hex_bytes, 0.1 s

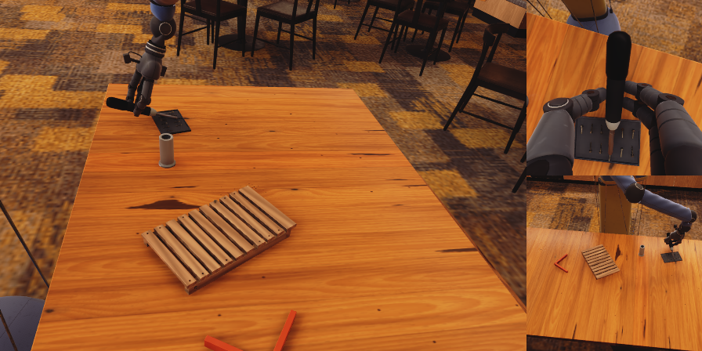R -339 647 1207, -31 92 -25, -43 10 90, 22, tips 0 -22 175, 15 22 177, -15 22 177. Base. Camera 708, 6 58 81, 100 -10 0

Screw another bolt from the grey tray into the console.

800800800800800800F45800800800800800800800800800800800800
